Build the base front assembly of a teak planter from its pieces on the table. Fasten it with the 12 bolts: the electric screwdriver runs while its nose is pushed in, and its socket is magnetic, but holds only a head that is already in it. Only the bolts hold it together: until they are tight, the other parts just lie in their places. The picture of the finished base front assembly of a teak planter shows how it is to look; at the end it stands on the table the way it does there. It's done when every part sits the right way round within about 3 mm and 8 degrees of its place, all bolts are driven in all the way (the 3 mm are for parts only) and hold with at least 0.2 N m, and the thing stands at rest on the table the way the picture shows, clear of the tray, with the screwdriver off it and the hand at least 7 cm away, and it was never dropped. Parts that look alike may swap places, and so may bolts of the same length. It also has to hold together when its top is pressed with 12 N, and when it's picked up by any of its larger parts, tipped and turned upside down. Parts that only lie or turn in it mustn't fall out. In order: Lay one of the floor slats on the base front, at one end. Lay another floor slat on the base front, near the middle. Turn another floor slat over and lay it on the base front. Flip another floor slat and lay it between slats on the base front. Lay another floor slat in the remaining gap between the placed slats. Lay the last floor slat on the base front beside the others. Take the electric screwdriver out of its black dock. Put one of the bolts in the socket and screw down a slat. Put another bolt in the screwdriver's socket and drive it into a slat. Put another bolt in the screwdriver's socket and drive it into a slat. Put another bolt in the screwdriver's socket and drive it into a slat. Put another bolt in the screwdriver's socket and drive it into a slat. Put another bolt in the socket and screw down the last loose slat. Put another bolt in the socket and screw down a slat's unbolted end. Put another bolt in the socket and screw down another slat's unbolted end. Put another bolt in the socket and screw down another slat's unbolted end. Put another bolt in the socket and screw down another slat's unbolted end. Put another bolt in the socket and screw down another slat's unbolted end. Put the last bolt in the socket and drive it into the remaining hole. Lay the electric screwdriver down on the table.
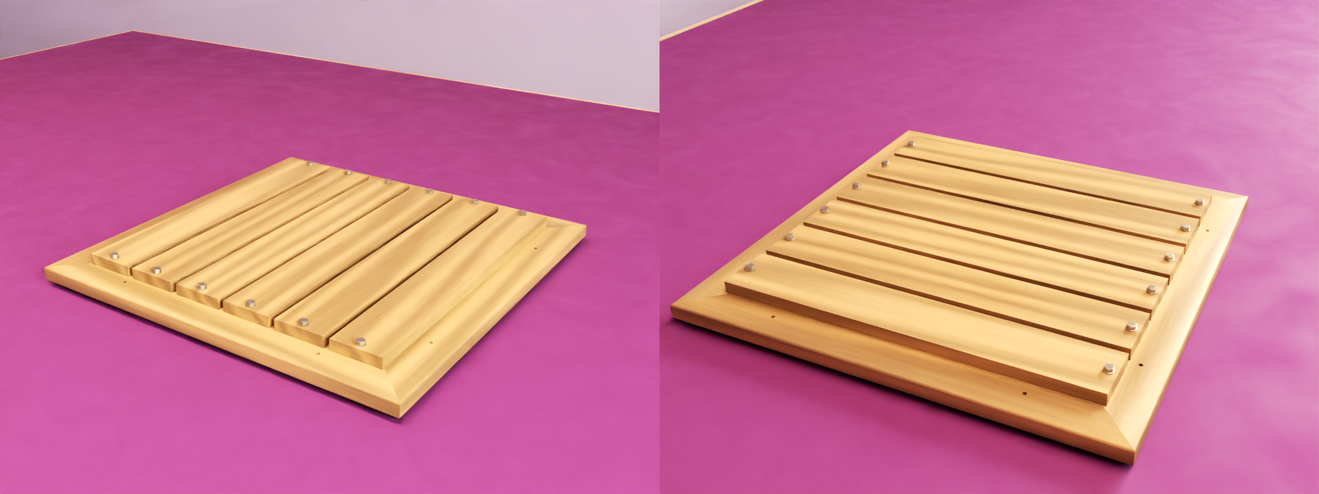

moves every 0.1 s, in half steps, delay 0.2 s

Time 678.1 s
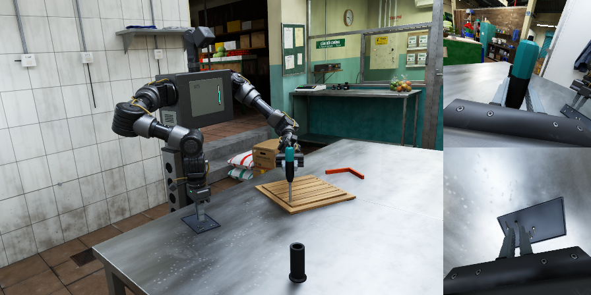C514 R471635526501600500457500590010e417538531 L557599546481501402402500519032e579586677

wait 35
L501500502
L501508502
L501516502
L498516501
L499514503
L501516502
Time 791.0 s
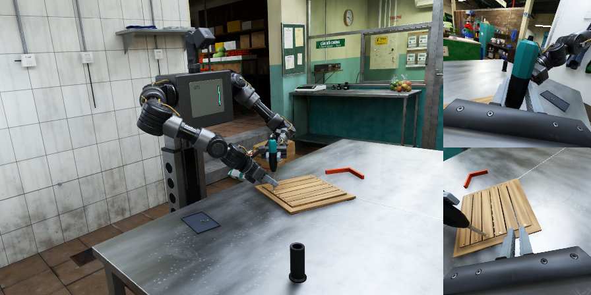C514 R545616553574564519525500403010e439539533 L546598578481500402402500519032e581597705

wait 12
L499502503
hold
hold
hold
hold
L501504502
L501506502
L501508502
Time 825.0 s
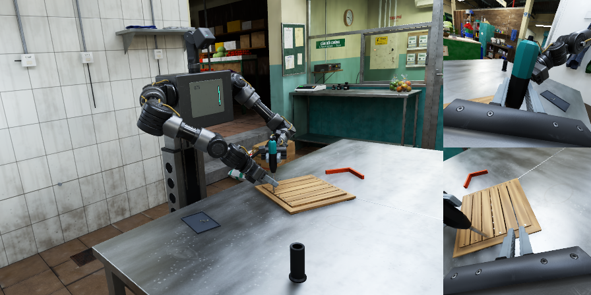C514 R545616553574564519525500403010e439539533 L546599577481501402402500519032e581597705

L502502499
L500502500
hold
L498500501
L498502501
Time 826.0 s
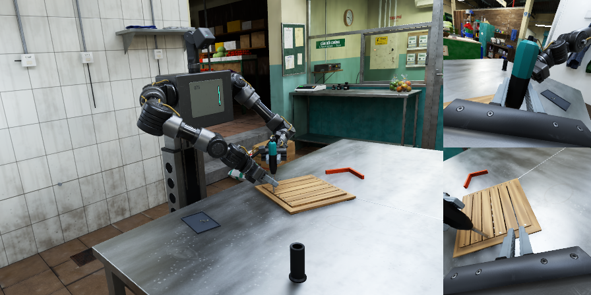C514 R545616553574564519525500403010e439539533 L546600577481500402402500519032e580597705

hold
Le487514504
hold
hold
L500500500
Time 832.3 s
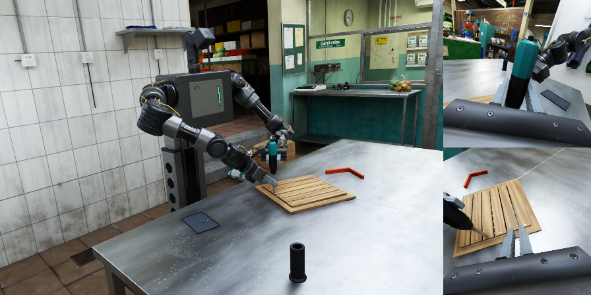C514 R545616553574564519525500403010e439539532 L546600577481500402402500519032e578599705

L499508498
L499508498
hold
hold
L499506498
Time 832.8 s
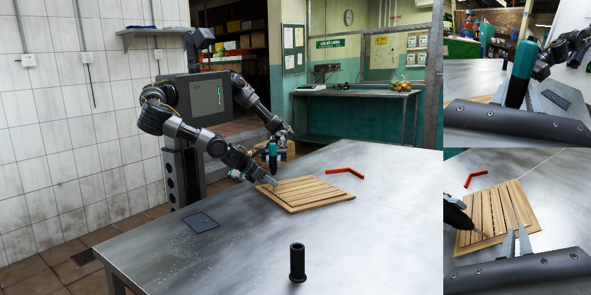C514 R545616554575564519525500403010e439539533 L546601577481500402402500519032e578599705

hold
hold
hold
R510506499500498500500
R525514501500496500500 L499508498
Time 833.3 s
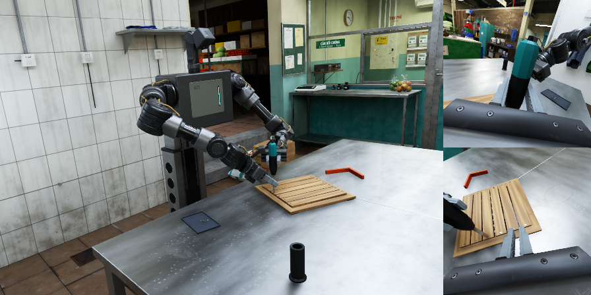C514 R545616554574564519525500403010e439539533 L546601577481501402402500519032e578599705

R549526502500494500500
R571540501500492500500
R582550502500490500500
R578554501500492500500
R557552501500494500500 L500508500
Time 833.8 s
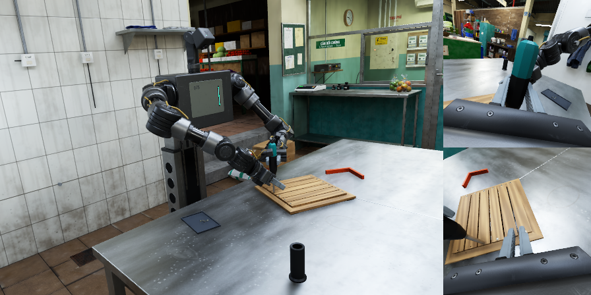C514 R556622554573564523530500404010e453546537 L546601577481501402402500519032e578599705

R529548499
R508542498
R499532498
R499518498
hold
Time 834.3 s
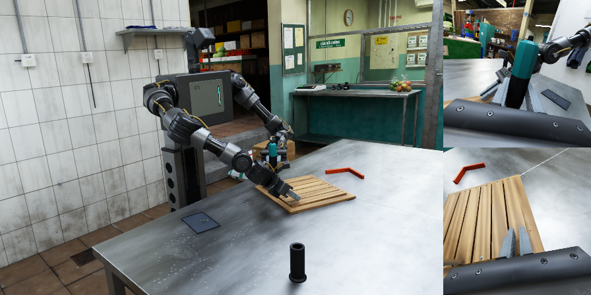C514 R566633554572564526533500406010e462554543 L546602577481500402402500519032e578600705

R500506500
L499508498
hold
L499508498
L499510498
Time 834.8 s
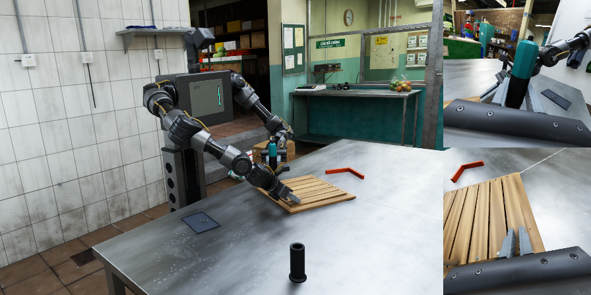C514 R566635554573564525533500406010e463555544 L546602577481500402402500519032e578600705

hold
hold
hold
hold
L499510498
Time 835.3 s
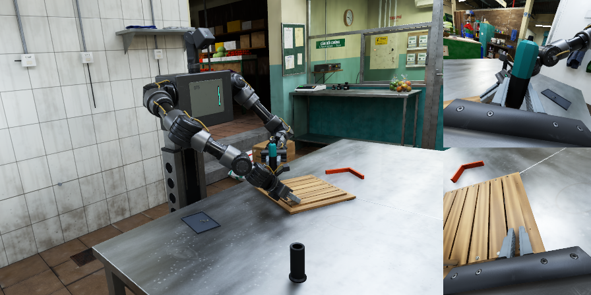C514 R566635554573563525533500406010e463555544 L546602577481500402402500519032e578600705

hold
hold
hold
hold
hold
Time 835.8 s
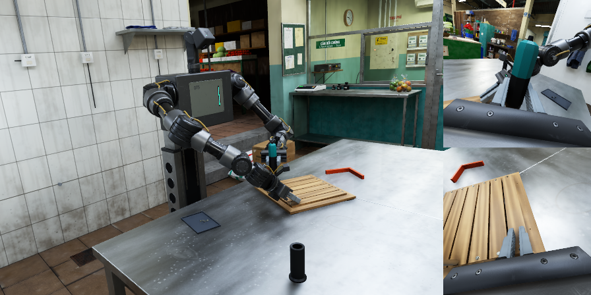C514 R566635554573563525533500406010e463555544 L546602577481500402402500519032e578600705

hold
Le486512502
hold
L499510498
hold
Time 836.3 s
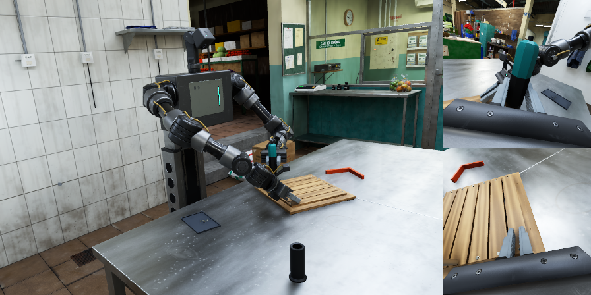C514 R566635554573563525533500406010e463555544 L546602577481500402402500519032e576601706

hold
hold
hold
L499510498
hold
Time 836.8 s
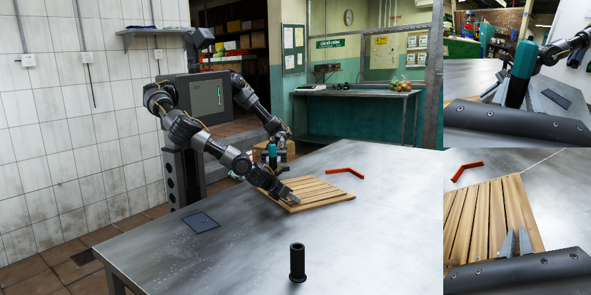C514 R566635554573563525533500406010e463555544 L546602577481500402402501519032e576601706

hold
hold
hold
hold
hold
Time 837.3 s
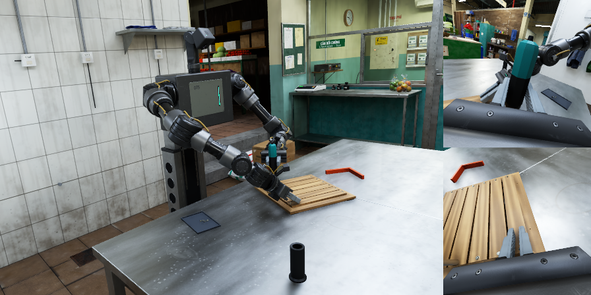C514 R566635554573563525533500406010e463555544 L546602577481500402402501519032e576601706

hold
L499506496
L499502496
L499498498
L501498497
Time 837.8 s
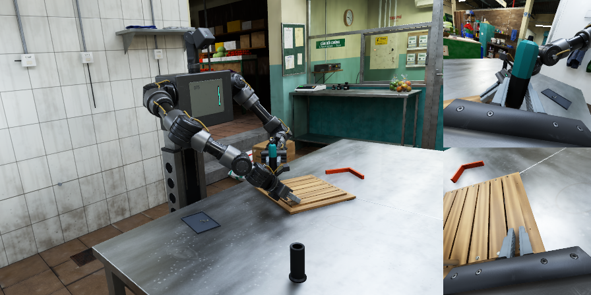C514 R566635554573563525533500406010e463555544 L546602577481500402402500519032e576601706

hold
hold
hold
hold
hold
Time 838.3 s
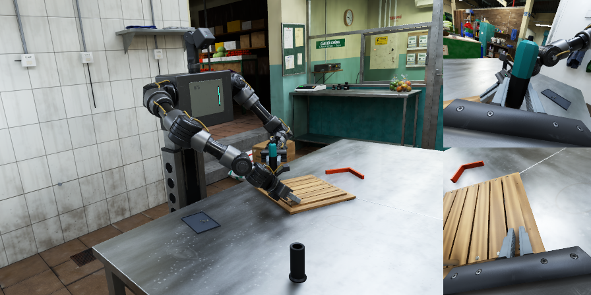C514 R567635554573563525533500406010e463555544 L546602577481501402402500519032e577601706

hold
L499506498
L499508498
L499508498
L499508498
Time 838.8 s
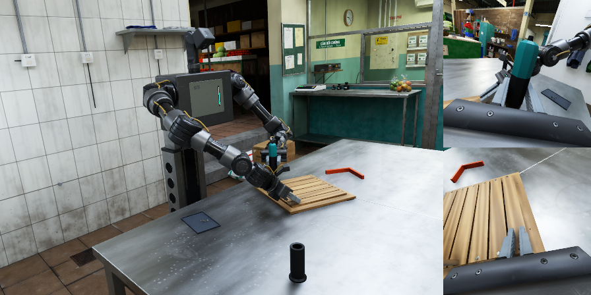C514 R566635554573563525533500406010e463555544 L546602577481501402402500519032e576601706

L499508498
L499508498
L499508498
hold
hold
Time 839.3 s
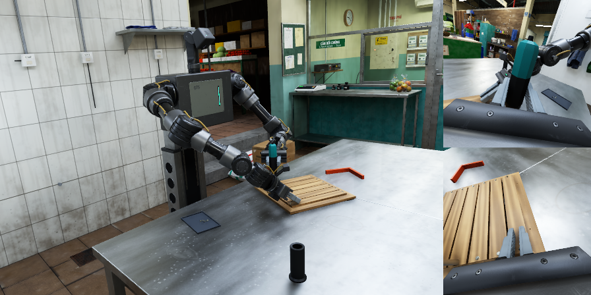C514 R566635554573563525533500406010e463555544 L546603577482500402402500518032e576601706

hold
L499508498
hold
Le488510502
L499510498
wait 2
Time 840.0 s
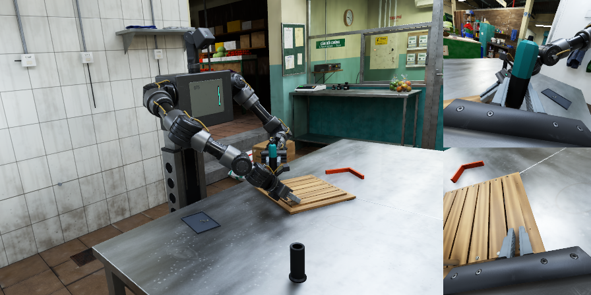C514 R566635554573563525533500406010e463555544 L546603577481500402402500519032e575602706

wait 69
L499508496
L499502496
L499496498
L499490498
L499486498
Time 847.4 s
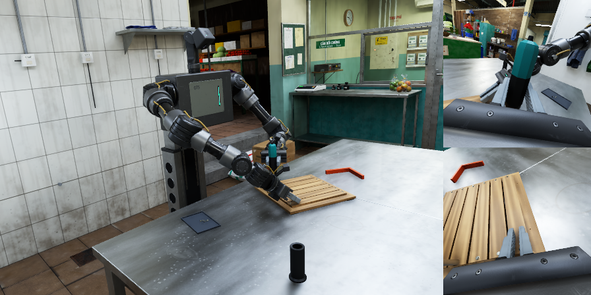C514 R567635554573563525533500406010e463555544 L546602577481501402402501519032e575602706

L499480498
R496504501 L500472500
R496488501 L500478500
R494472500 L500486500
R479466494497498505500 L500486500
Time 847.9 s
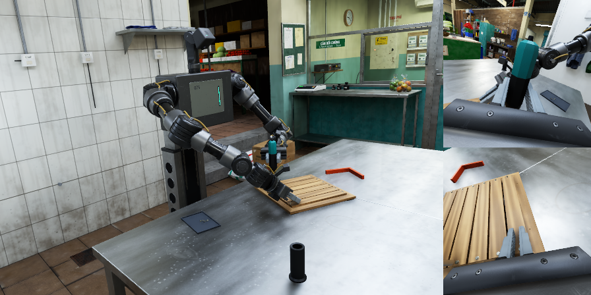C514 R566634554573564525533500406010e462554543 L546598577481501402402500519032e577601706

R456472493495498512500e478448477 L501482502
R426484485491496518500 L499478503
R404494481486494523500 L499476504
R389500478485494528500 L498474507
R386500477486494529500 L499470511
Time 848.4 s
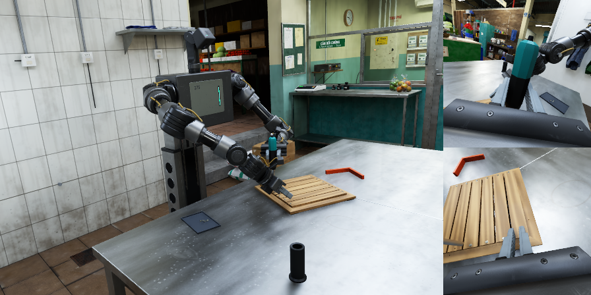C514 R553629551564573523535498407010e455542537 L546594577481501402402500519032e578599705

R384502477486494529500 L502466512
R384502477486492529500e452460486 L502462514
R384500477486492529500 L502462514e516486505
R382500476486492529500e451472490 L500462515
R382502478487492531500e451480492 L498466515e518494503
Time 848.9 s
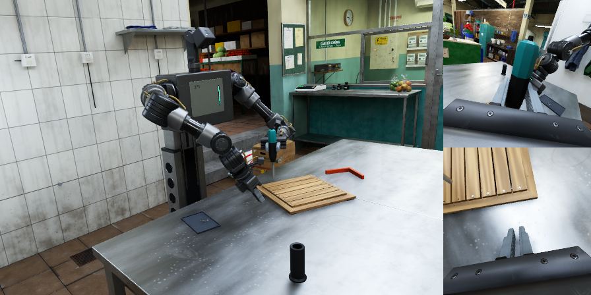C514 R524629545544589515541495409010e442530533 L546585580481500402402500519032e581596707

R386496477489492531500 L500460513
R380502478489492531500e455488495 L498470513
R384496475489492531500e455488495 L501464510
R382500478489492531500e457500496 L499472511498500501500
R389500478488492529500 L500474508e509488503
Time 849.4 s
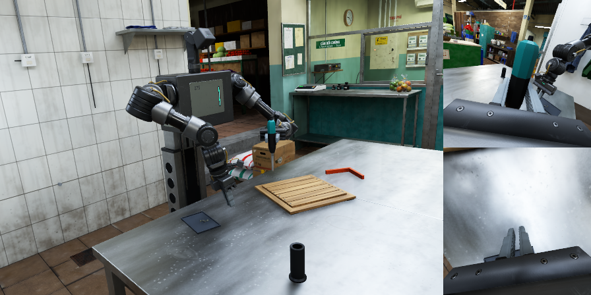C514 R497629540521597508548497412010e432526531 L546578583481501402402500519032e584594708

R407510483491494524500 L500480508
R433522487493496519500e485516500 L500486506
R467530494e494530500 L501486504e506494500
R487536498 L501490504
R497524499 L499490503
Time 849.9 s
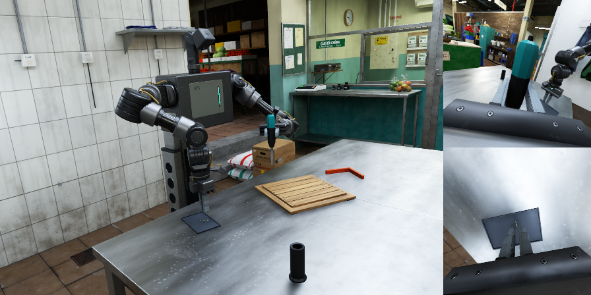C514 R474632535501600500552500415010e423527530 L546573585481500402402500519032e587591708

hold
hold
hold
hold
hold
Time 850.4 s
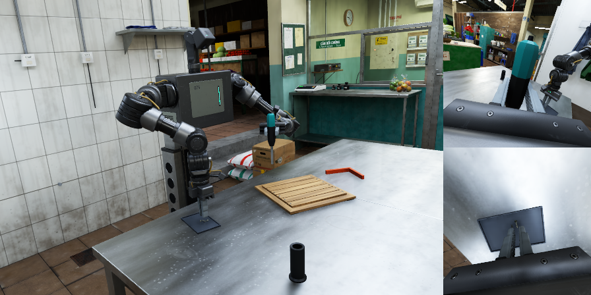C514 R474636535501600500552500415010e423531530 L546572585481500402402500519032e587590708

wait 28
R503504503
R511512507501502502500
R516520510501504502500
R520524511500504500500
R516522510500504500500
R508512506
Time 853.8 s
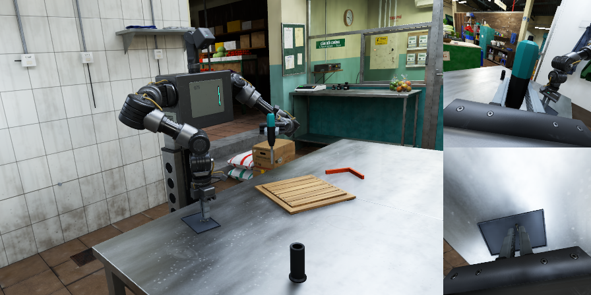C514 R476639536500600501551501414010e427534531 L546572585481500402402500519032e587590708

hold
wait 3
R500500500
R500502500
R500504500
R500506500
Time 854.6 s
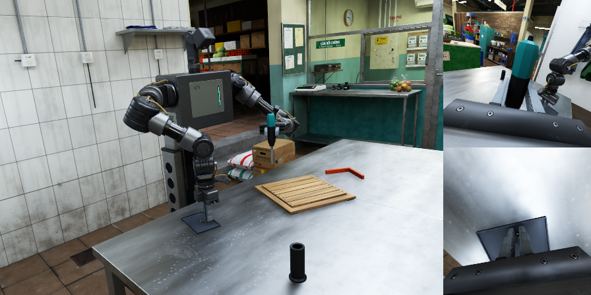C514 R478641537500600501550501413010e428535531 L546572585481500402402500519032e587590708

R500506500
R500506500
R500500500
hold
hold
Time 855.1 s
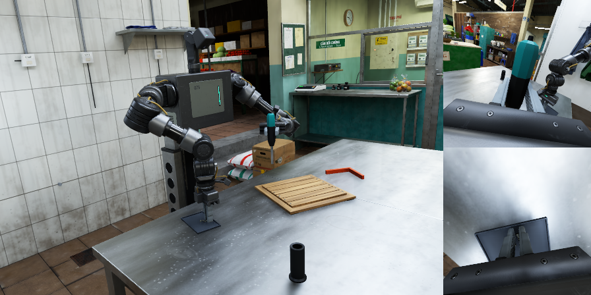C514 R478642537500600501550501413010e429536531 L546572585481500402402500519032e587590708

hold
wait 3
R500500500499500498497
hold
hold
hold
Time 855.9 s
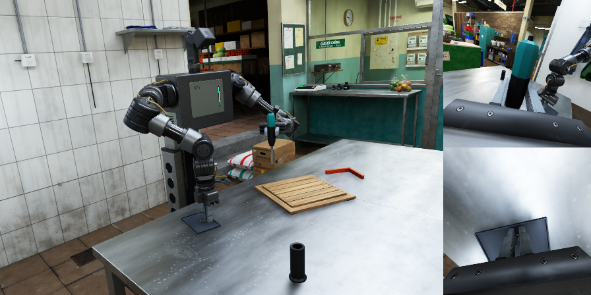C514 R478642537501600500550500413006e428536531 L546572585481500402402500519032e587590708

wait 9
R499490503
R499478503
R499464498500502500500
R496456495501508502500
R495460489500516500500
R490476482500526500500
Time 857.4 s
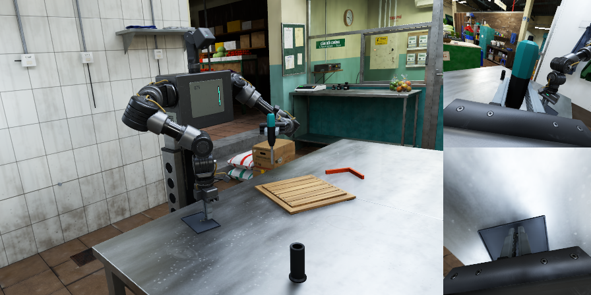C514 R478637537501600500549500413007e426532531 L546572585481500402402500519032e587590708

R487490477500534500500
R486498475500536500500
R488508481500530500500
R491522486498520501500
R496532493498510501500
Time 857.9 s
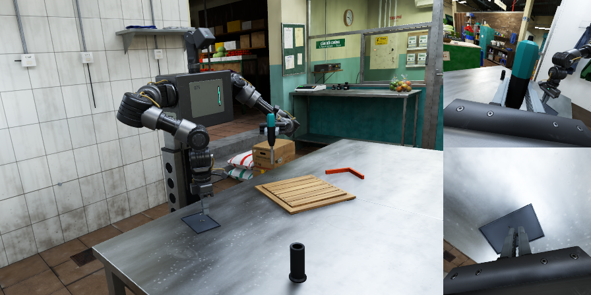C514 R475632532501600501528500404007e423531530 L546572585481500402402500519032e587590708

R499534498
R500526500
R500512500500500500500
hold
hold
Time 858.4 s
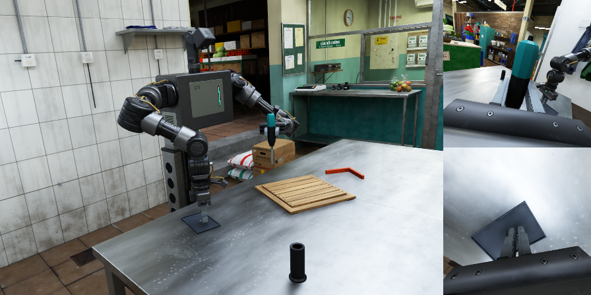C514 R474639530500600500519500402007e423535531 L546572585481500402402500519032e587590708

hold
R500500500
R500504500
R499510503
R499512503
R500510500
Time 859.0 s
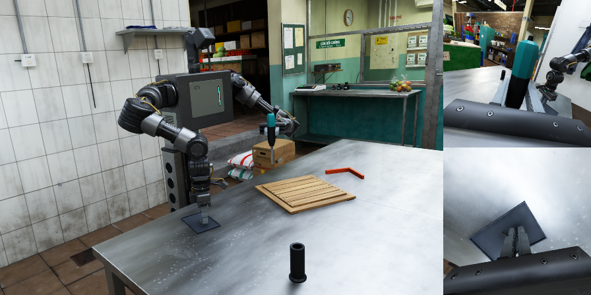C514 R474641530500600500518500402007e424536531 L546572585481500402402500519032e587590708

R500506500
R500502500500500500504
hold
hold
hold
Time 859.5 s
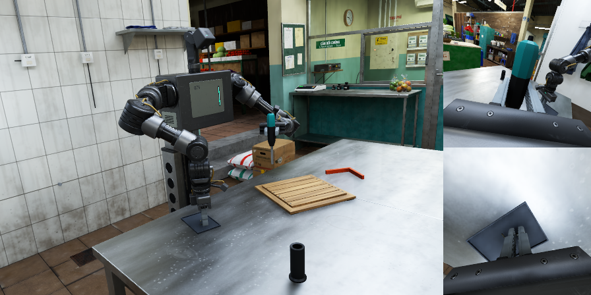C514 R474642530500600500519500402011e424537531 L546572585481500402402500519032e587590708

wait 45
R499492503
R499482503
R494474500
R487470498
R480474496
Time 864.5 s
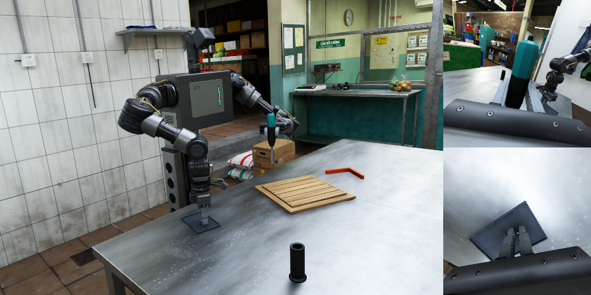C514 R474639531500600500518500402011e423535531 L546572585481500402402500519032e587590708

R479480498
R485488498
hold
hold
hold
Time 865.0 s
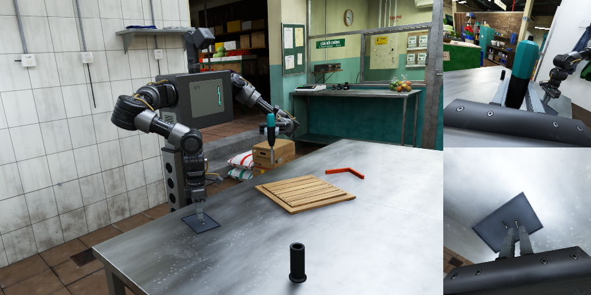C514 R470635530500600500518500402011e418533531 L546572585481500402402500519032e587590708

hold
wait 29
R500504500500502500500
R498514501500504500500
R497524499500506500500e508508500
R497528499
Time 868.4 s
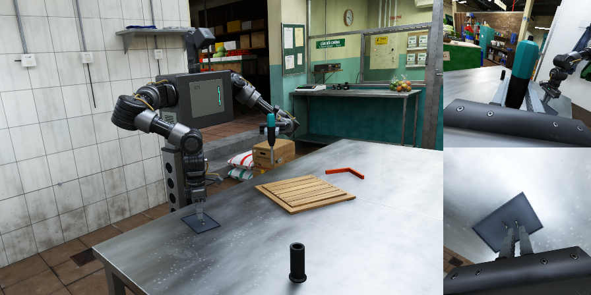C514 R470636530500600500518500402011e418533531 L546572585481500402402500519032e587590708

R499524498500504500500
R498518501500502500500
R499514503
hold
R500502500
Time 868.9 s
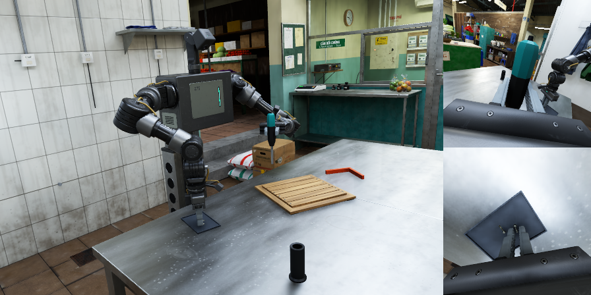C514 R470642530500600500515500401011e420536531 L546572585481500402402500519032e588591708

R500502500500500500497
hold
hold
R500502500500500500497
hold
hold
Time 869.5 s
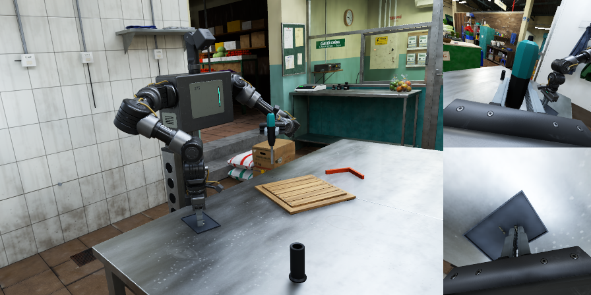C514 R470642530500600500515500401002e420536531 L546572585481500402402500519032e588591708

hold
R500502500500500500497
hold
hold
R500502500499500498505
